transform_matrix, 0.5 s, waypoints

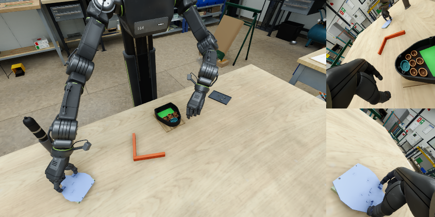R 570 -582 24, 1 -1 -100, 64 -77 2, 38, tips 13 4 105, 12 74 105, 5 36 62, -8 34 55, -18 33 50. L 557 -30 79, 0 0 -100, -49 87 0, 18, tips 13 -18 104, 12 -61 105, 5 -37 62, -8 -34 56, -18 -33 50. Base. Camera 948 -388 617, -63 34 -70, 49 87 -1
right matrix: 0.768 0.641 0.012 0.570 0.641 -0.768 -0.012 -0.582 0.002 0.017 -1.000 0.024; gripper: 0.038; thumb: 0.013 0.004 0.105; index: 0.012 0.074 0.105; middle: 0.005 0.036 0.062; ring: -0.008 0.034 0.055; little: -0.018 0.033 0.050
left matrix: -0.871 -0.492 0.000 0.557 -0.492 0.871 0.000 -0.030 0.000 0.001 -1.000 0.079; gripper: 0.018; thumb: 0.013 -0.018 0.104; index: 0.012 -0.061 0.105; middle: 0.005 -0.037 0.062; ring: -0.008 -0.034 0.056; little: -0.018 -0.033 0.050
base: 0.000 0.000 0.000

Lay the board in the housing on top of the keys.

right matrix: 0.768 0.640 0.011 0.569 0.640 -0.768 -0.014 -0.582 0.000 0.018 -1.000 0.024; gripper: 0.022; thumb: 0.014 0.015 0.105; index: 0.013 0.063 0.105; middle: 0.005 0.037 0.055; ring: -0.008 0.034 0.051; little: -0.017 0.033 0.045
left matrix: -0.868 -0.496 -0.005 0.557 -0.496 0.868 0.001 -0.030 0.003 0.004 -1.000 0.079; thumb: 0.013 -0.018 0.105; index: 0.013 -0.061 0.105; middle: 0.005 -0.036 0.062
